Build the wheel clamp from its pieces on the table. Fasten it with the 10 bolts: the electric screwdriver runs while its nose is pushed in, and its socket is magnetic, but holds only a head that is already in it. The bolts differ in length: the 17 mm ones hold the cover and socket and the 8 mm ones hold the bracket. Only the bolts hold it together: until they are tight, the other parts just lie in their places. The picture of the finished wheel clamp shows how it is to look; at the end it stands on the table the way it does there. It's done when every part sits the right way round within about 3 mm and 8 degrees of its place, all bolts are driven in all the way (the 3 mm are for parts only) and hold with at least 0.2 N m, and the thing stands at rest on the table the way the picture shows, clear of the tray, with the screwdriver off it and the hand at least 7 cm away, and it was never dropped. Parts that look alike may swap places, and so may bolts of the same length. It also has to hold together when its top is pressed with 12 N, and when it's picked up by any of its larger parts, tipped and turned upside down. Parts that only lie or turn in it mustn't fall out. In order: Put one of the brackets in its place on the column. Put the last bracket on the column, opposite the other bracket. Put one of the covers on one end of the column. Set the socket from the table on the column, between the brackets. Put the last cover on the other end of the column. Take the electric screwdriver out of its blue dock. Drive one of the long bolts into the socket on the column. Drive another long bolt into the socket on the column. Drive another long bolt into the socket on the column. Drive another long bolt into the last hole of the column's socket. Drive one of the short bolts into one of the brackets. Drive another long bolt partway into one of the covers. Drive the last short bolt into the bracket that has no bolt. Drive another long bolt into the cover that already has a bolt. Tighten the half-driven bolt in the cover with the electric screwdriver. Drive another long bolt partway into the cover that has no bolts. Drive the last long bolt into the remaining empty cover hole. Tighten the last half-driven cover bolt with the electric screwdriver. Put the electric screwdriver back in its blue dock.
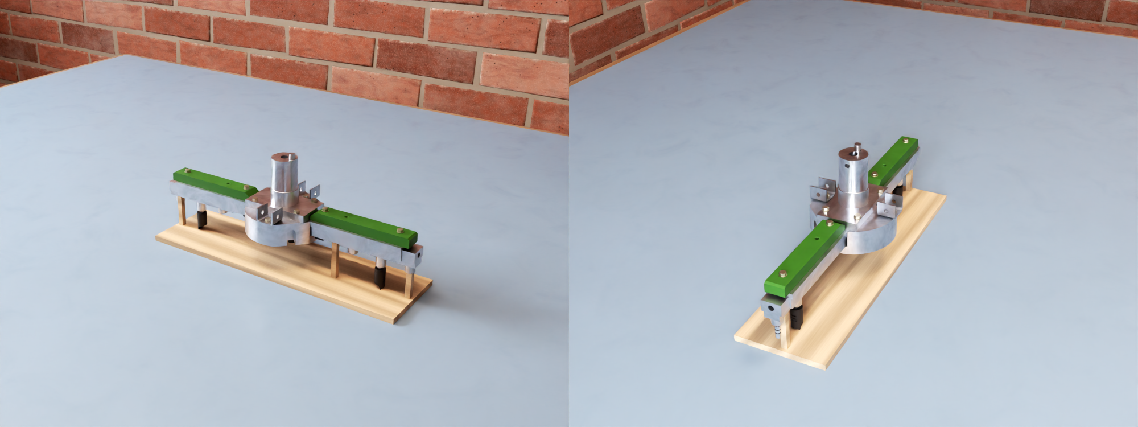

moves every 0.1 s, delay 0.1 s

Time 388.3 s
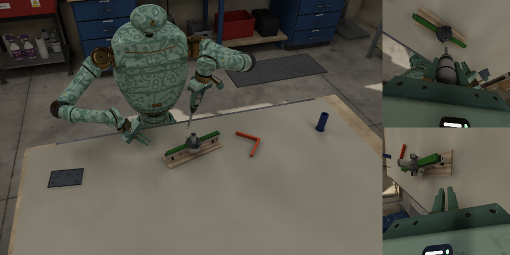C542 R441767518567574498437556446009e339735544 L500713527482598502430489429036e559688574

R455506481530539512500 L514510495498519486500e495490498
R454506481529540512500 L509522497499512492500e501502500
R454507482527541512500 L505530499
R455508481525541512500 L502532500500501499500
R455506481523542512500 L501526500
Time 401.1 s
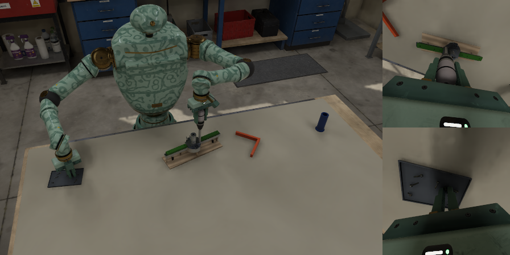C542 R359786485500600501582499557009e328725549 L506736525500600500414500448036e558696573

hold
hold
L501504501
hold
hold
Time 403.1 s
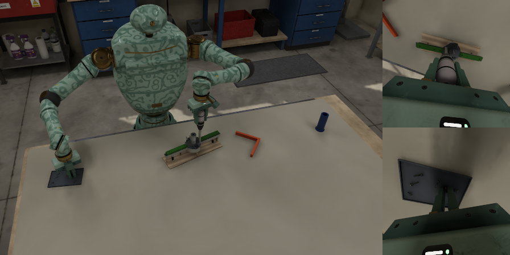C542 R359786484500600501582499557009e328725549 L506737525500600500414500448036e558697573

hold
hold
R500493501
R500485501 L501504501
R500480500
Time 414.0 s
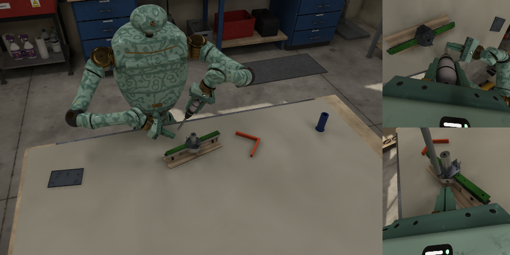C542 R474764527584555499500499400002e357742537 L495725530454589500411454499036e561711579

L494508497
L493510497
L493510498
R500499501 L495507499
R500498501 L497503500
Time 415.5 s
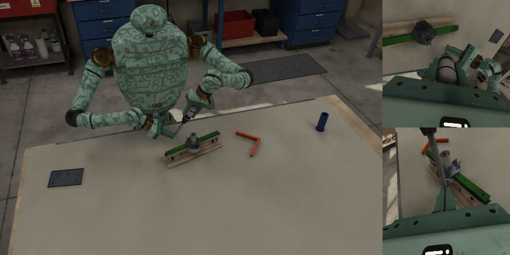C542 R474764527583556499500499400002e357742537 L492731528454589500413455477036e560713578

L499499499504492500500
L498498500506489500500
L498499501510480500500
L499500502514472500500
L499501502516469500500
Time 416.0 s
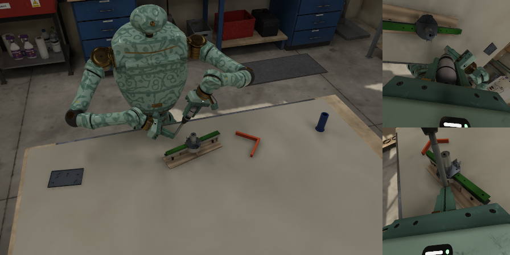C542 R474764527583555499500499400002e357742537 L492731528454589500423460450036e561710578

L499500501517469500500
L499500501517469500500
L500500501517468500500
L500500501516468500500
L499500501513475500500
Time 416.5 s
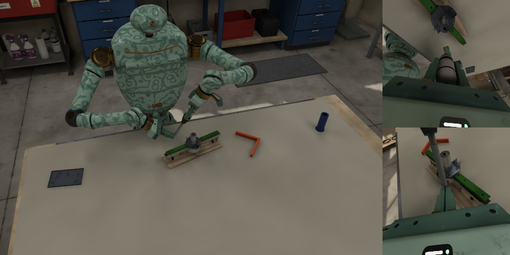C542 R474764527583555499500499400002e357742537 L492731528454589501466483407036e563704580

L499500501504493500500
L499499501496507500500
L499500501495508500500
hold
hold
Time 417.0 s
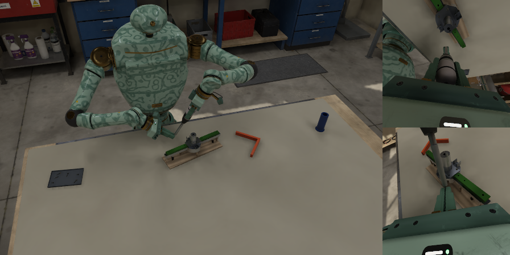C542 R474764527583555499500499400002e357742537 L492731528454589501474487404036e564703580

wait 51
L499500502
L499500503499503500500
L499500504497507500500
L500500502496509500500
L501501500496509500500
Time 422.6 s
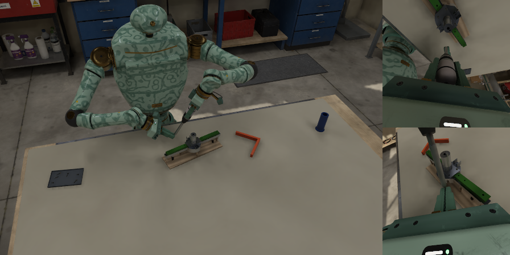C542 R474764528583555499500499400002e357742537 L492731529454589500468484407036e564703580

L500501499495509500500
L498500498495509500500
L497499499495509500500
L496499500495509500500
L497499501495509500500
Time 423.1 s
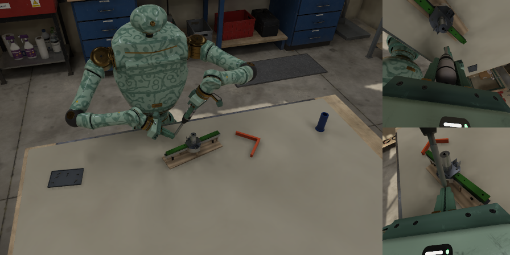C542 R474764527583555499500499400002e357742537 L492731528454589501455478413036e563705580

L498499502495509501500
L499499502492515501500
L500500501487524501500
L500500500484531501500
L500500500483532500500
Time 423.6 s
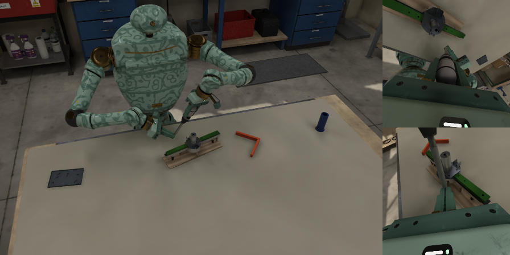C542 R474764528583555499500498400002e357742537 L491731529454589500435467432036e562708579

L500499501483532500500
L500499501483531500500
L500499501483532500500
L499499500484531500500e492514496
hold
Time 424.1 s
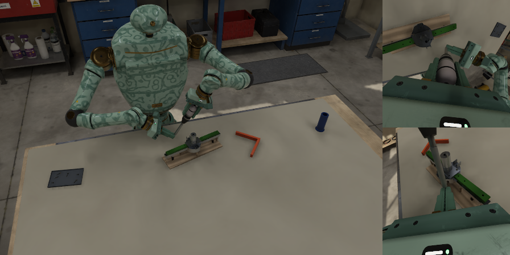C542 R474764528583555499500498400001e358742537 L491731528454589500411454497036e560714578

L500499501501498500500
L500499502504491500500
L500499502503495500500
hold
hold
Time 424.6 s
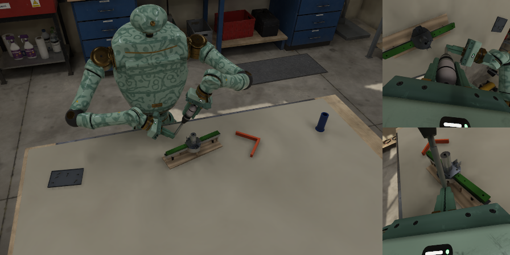C542 R474764528583555499500499400002e358742537 L491731529454589500411454499036e559715578

hold
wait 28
R500500500500500500514
R500500500500500500508
hold
L500498500
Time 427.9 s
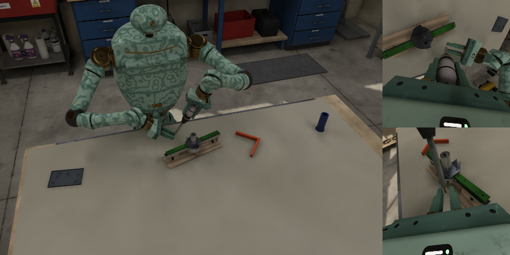C542 R474764527583555499500499400016e358742537 L491732529454589500411454499036e559715578

hold
R495497501 L501496501
R490495500 L502493501500499499500
R477495496501500503500 L502491500502495495500
R463498490502501507500 L502490498504490490500
R452503485502502511500 L499490496506484484500
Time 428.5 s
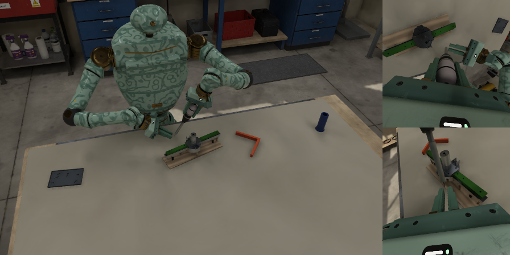C542 R469763527583556499500499400009e353740537 L492730529457590500410457496036e559712577

R448508481503502513500 L496491495507478480500
R444510478503503515500 L496492494506475477500
R440511477503503516500 L496495495504476478500
R440511478503503516500 L496500497502482484500
R443511479503503515500 L497506498500489490500
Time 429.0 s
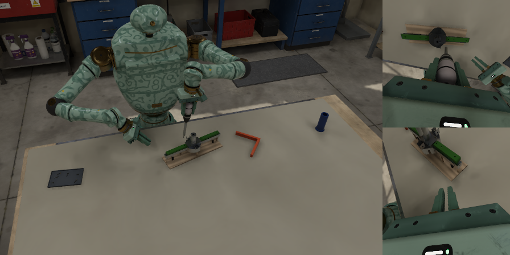C542 R442766516567574499495503400009e337726540 L491727526491600500410492458036e552691568

R444510478503504515500 L499509499500495495500
R444509477502504516500 L500508500
R442508477502504516500 L500504501
R441509479502504516500
R441509480502504516500
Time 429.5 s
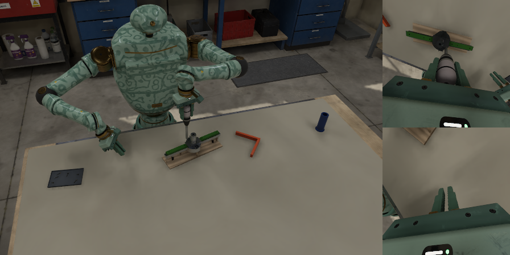C542 R415771506547588498488505401009e327715545 L490730525501600501414501449036e549689565

R439508479501504516500
R440507479501504516500
R442507479501504516500
R444507478501505515500
R445509477500505515500
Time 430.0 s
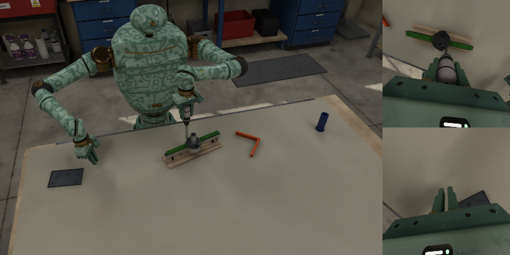C542 R382775494519598499478503402009e324710548 L490731525501600501414501449036e549689565

R456511483500503513500
R470513490500502509500
R484512496500501505500
R493510500
R498506501
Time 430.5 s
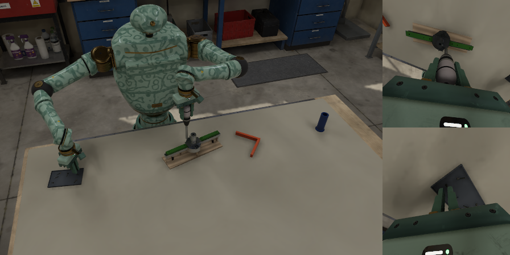C542 R362781486502600499473500404009e324710547 L490731525501600501414501449036e549689565

hold
hold
hold
hold
hold
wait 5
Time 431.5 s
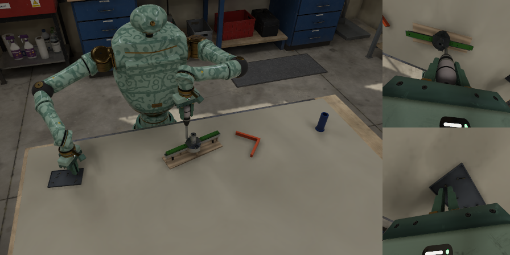C542 R362783486501600499473499404009e325711547 L490731525501600501414501449036e549689565

hold
hold
hold
hold
hold
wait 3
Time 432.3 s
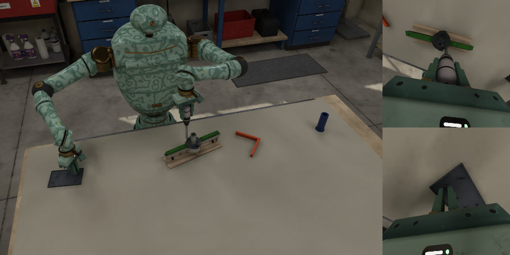C542 R362783486501600499473499404009e325711547 L490731525501600501414501449036e549689565

hold
hold
hold
hold
hold
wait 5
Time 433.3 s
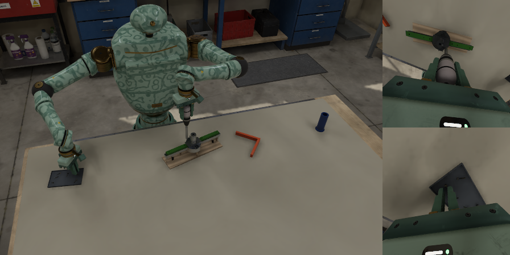C542 R362783486501600499473499404009e325711547 L490731525501600501414501449036e549689565

hold
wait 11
L501500501
L501501501
L500501501
L499501501
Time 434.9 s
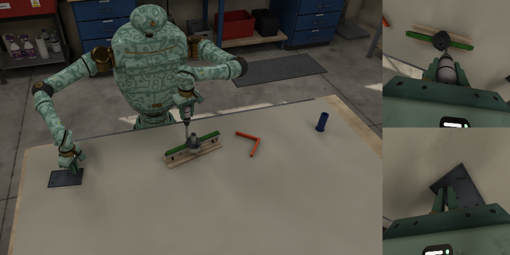C542 R362783486501600499473499404009e325711547 L490731525501600501414501449036e549690565

L499502501
L500502500
L500502500
L500502500
L500502501
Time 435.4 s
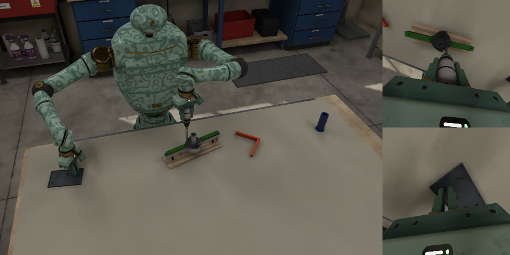C542 R362783486501600499473499404009e325711547 L490733525501600501414501449036e549691565

L500501501
L500501501
L500501500
L500501500
L500501500
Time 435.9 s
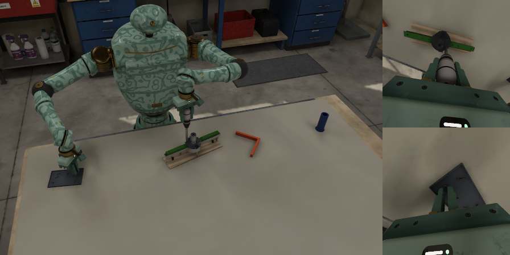C542 R362783486501600499473499404009e325711547 L490734525501600501414501449036e549692565

L500498501
hold
hold
L500499500
hold
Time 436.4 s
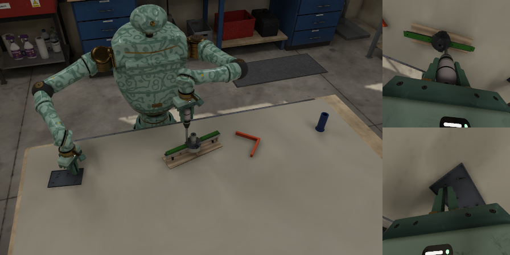C542 R362783486501600499473499404009e325711547 L490735525501600501414501449036e549692565

hold
hold
hold
hold
hold
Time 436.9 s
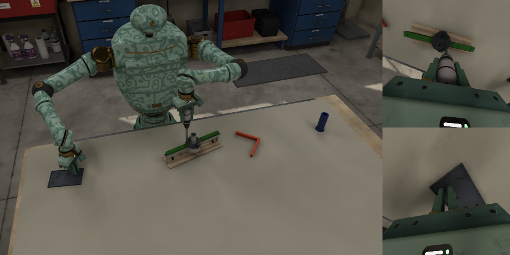C542 R362783486501600499473499404009e325711547 L490735525501600501414501449036e549692565

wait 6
L500501501
L500503501
L500504500
hold
L500503500
hold
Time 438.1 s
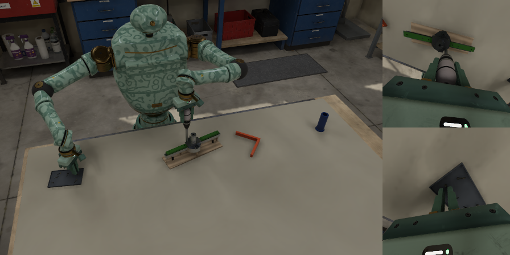C542 R362783486501600499473499404009e325711547 L490735525501600501414501449036e549692565

hold
hold
Le501497501
hold
L500503500
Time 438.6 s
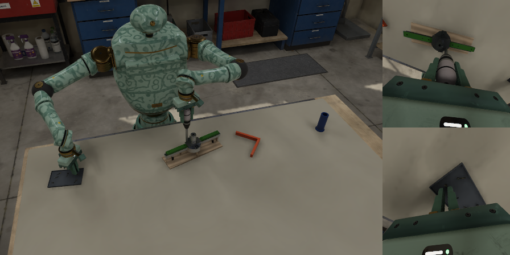C542 R362783486501600499473499404009e325711547 L490735525501600501414501449036e549692565

hold
hold
L500503500
hold
hold
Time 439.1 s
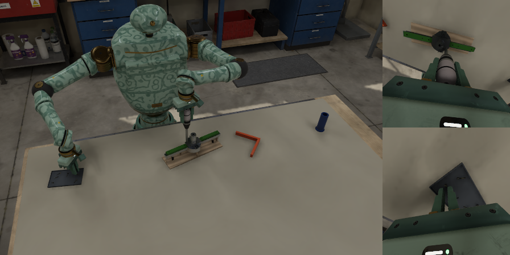C542 R362783486501600499473499404009e325711547 L490735525501600501414501449036e549691565

L500503500
hold
L500504500
hold
hold
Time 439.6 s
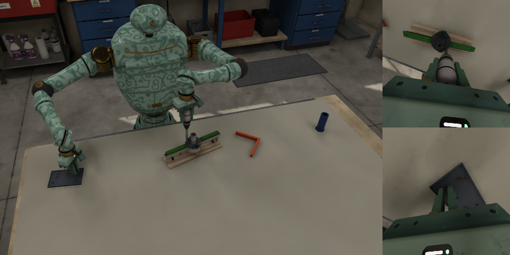C542 R362783486501600499473499404009e325711547 L490736525501600501414501449036e549692565

hold
hold
hold
R500500501500504500500
R499501501500509500500
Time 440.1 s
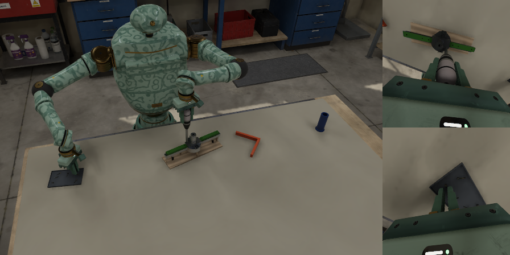C542 R362783486501600499473499404009e325711547 L490736525501600501414501449036e549692565

R498501501500511501500 L500504500
R498501501500510501500
R499501501500507500500
R500500500
hold
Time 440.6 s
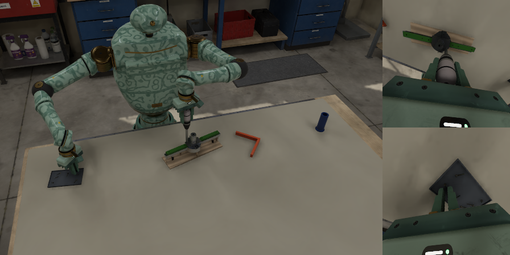C542 R361783487500600499458499409009e324711547 L490736525501600501414501449036e549692565

hold
R500500500
hold
R500501500
R501503501
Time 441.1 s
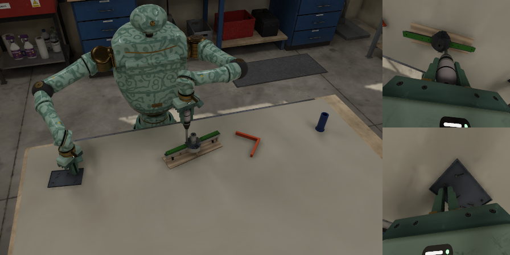C542 R361783487500600499457499410009e324711547 L490736525501600501414501449036e549692565

R501504501 L500504500
R501504500
R500504500
R500504500
hold
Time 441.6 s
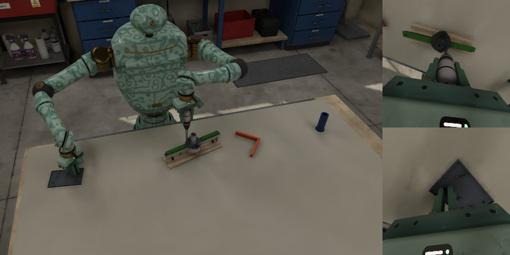C542 R361785487500600499457499410009e325712547 L490736525501600501414501449036e549692565

R500502500
hold
R500502500
hold
R500500500
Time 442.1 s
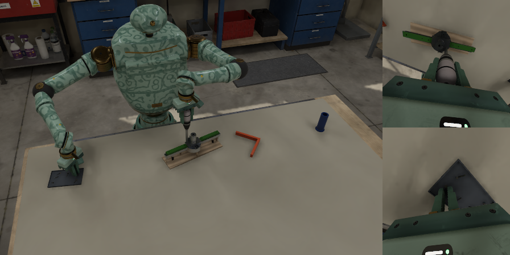C542 R361786487500600499457499410009e325712547 L490736525501600501414501449036e549692565

L500503500
hold
hold
L500503500
hold
